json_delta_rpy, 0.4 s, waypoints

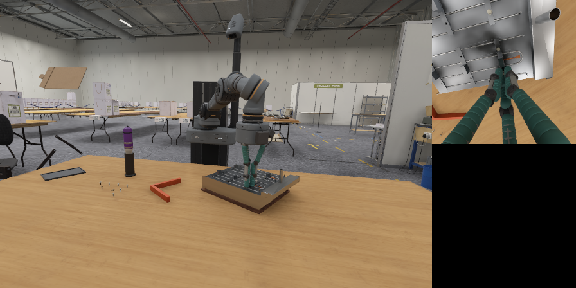R 647 295 835, -2 0 -100, 1 100 -1, 6. Base. Camera 1297 303 1086, -97 -18 -19, -19 98 2

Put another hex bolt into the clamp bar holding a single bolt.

{"arm": {"position": {"x": -0.1, "y": 0.1, "z": -0.1}, "grip": 0.16}, "base": {"forward": 0.0, "left": -0.2, "turn_left": 0.0}}
